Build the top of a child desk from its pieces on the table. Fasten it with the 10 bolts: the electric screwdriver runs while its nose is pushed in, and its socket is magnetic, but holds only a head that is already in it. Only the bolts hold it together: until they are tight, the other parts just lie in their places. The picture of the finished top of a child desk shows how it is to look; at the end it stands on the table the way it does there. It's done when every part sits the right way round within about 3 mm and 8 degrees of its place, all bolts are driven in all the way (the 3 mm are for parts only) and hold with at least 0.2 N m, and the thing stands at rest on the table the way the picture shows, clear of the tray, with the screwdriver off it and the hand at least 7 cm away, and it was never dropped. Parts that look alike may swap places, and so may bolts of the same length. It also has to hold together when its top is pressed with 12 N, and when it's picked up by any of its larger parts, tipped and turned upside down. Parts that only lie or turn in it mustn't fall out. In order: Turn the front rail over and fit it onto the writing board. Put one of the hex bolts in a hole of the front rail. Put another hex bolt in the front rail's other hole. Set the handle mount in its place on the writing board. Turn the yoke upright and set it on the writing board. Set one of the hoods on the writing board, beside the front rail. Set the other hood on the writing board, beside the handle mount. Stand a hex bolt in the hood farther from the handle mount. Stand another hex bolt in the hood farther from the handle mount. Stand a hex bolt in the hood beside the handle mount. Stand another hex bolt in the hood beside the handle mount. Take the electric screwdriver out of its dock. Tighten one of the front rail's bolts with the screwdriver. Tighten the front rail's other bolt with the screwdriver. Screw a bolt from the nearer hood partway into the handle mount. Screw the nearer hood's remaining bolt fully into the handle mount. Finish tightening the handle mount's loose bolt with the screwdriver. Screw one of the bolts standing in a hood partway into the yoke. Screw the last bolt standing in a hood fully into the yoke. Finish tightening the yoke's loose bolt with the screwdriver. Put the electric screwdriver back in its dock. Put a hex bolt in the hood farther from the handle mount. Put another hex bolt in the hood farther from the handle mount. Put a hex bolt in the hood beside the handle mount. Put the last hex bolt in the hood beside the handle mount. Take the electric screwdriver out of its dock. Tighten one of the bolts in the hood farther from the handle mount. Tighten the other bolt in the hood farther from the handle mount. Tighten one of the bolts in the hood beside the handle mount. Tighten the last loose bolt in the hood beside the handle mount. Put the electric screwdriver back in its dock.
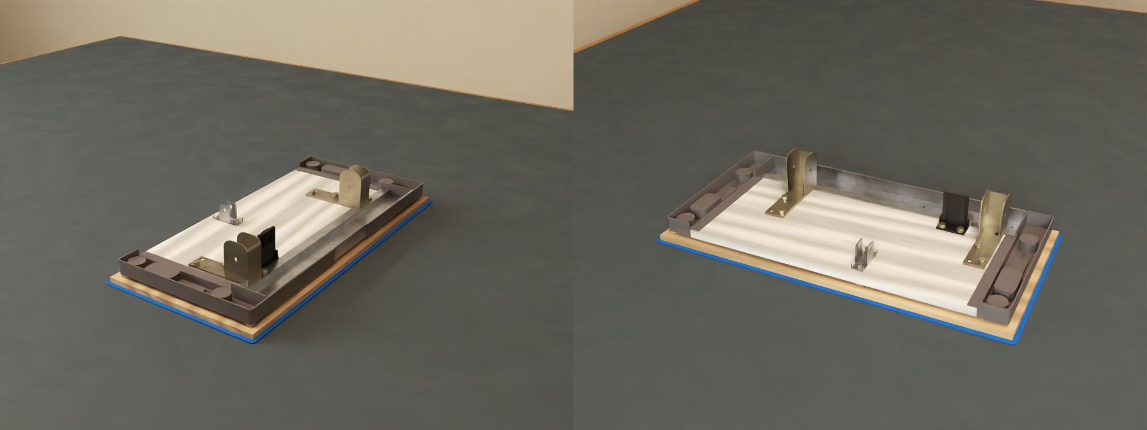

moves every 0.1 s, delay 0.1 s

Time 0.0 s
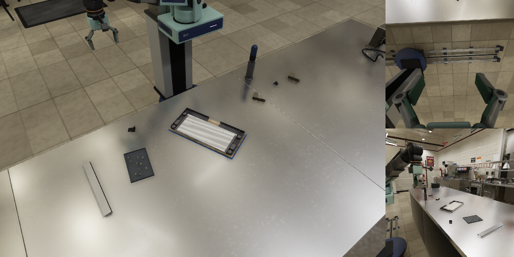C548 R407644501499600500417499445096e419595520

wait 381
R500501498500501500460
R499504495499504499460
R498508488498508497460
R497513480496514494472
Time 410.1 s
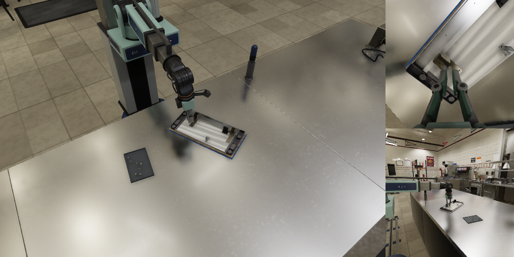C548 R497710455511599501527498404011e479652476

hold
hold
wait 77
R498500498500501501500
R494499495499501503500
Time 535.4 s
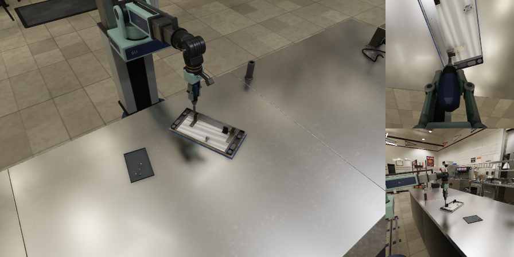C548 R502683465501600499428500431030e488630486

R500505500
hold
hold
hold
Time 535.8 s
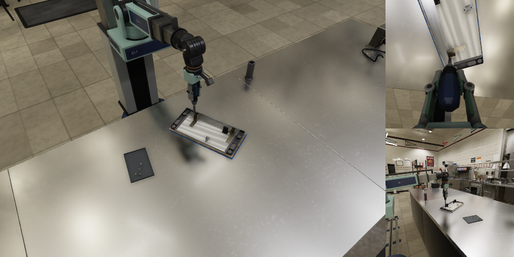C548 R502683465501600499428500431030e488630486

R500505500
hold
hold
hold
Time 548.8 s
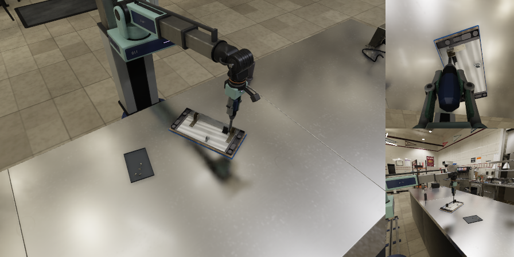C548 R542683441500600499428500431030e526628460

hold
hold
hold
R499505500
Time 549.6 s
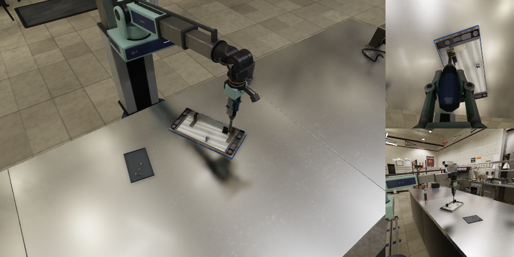C548 R542683441501600499428500431030e526629460

hold
R500505500
hold
hold
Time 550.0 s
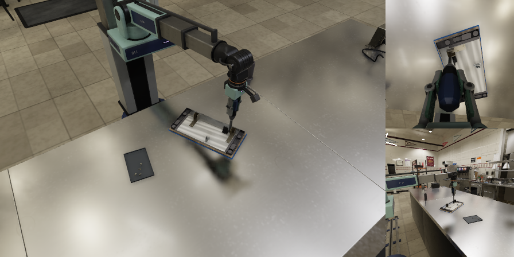C548 R542683441500600499428500431030e526629460

R500505500
hold
hold
R500505500
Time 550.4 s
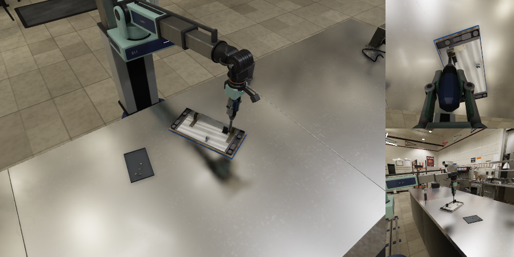C548 R542683441500600499428500431030e526629460

hold
hold
R500505500
hold
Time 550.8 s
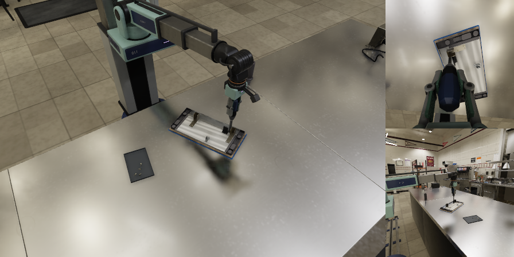C548 R542683441500600499428500431030e526629460

hold
R500505500
hold
hold
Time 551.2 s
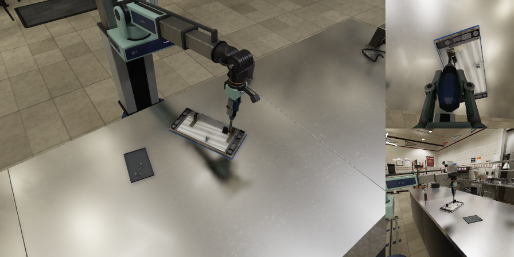C548 R542683441500600499428500431030e526629460

hold
hold
hold
R500503500
R500500501
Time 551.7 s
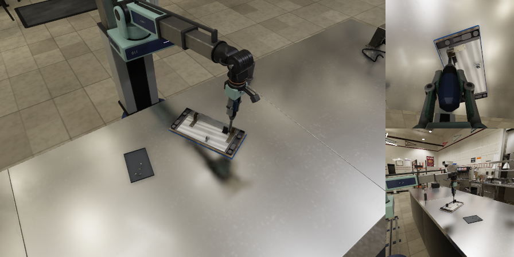C548 R542683441500600499428500431030e526629460

R500499500
R500498500
hold
hold
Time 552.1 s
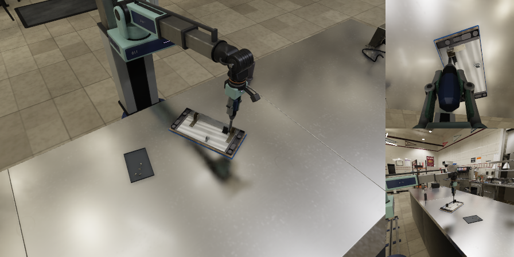C548 R542683441500600499428500431030e526628460

hold
hold
hold
hold
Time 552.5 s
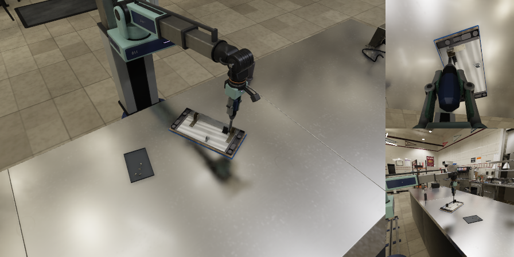C548 R542683441500600499428500431030e526628460

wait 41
R500500500
R500499500
R500497500
R500494501
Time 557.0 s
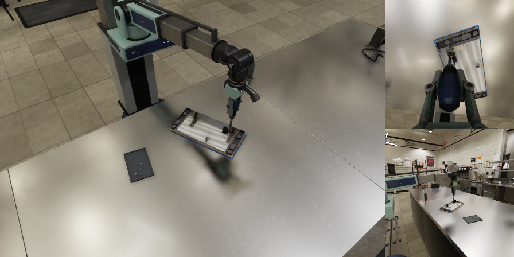C548 R542683441500600499428500431030e526628460

R499489502500501500500
R496481504499503499500
R493475507499507498500
R489471511498513498500
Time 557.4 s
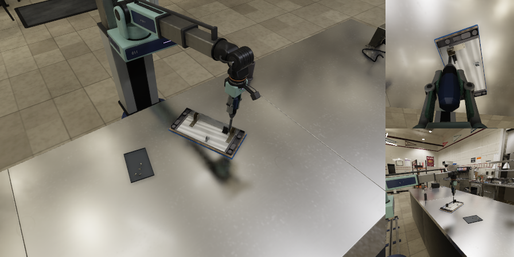C548 R542679442501600499426500432030e525624462

R486469516498520498500
R483469518497527497500
R483473516498534497500
R486480508499540497500
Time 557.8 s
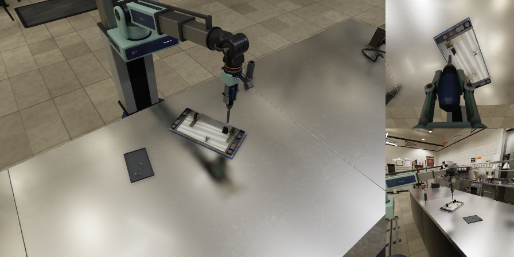C548 R537669447503600496412501452030e518615469

R492490498501543497500
R501500485502544498500
R507507476503542500500
R513513469504537501500
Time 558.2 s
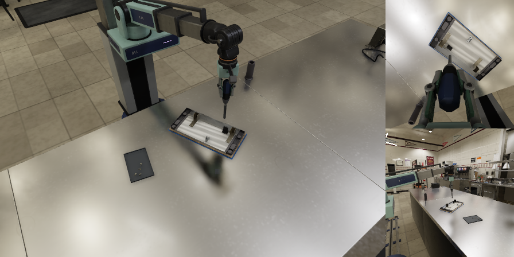C548 R535666444503600495400504506030e518614466

R514516468504531502500
R513517472503524501500
R511515478502517501500
R508511486501510501500
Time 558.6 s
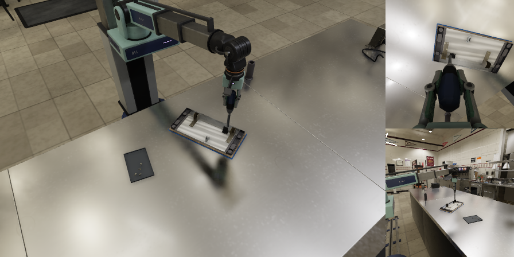C548 R539671435501600498406501535030e524619455

R505508491501506501500
hold
R500501499500501500500
R500499500
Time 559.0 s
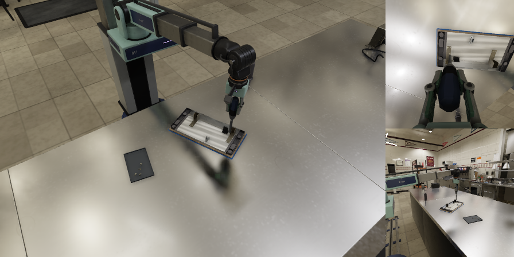C548 R541674432500600499409500541030e526621452

hold
hold
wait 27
R500500500
R500503500
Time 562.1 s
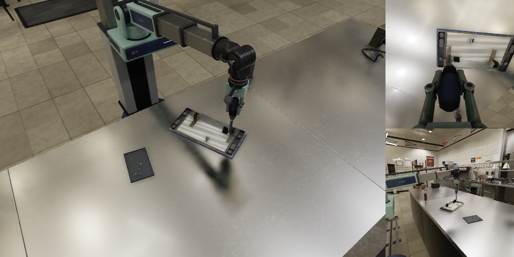C548 R541674432500600499409500541030e526621452

R499507499
R499512499
R499513500
R500512501
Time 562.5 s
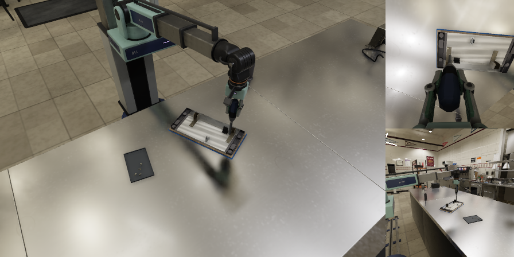C548 R541677432500600499409500541030e525624452

R500508501
R500504500
hold
hold
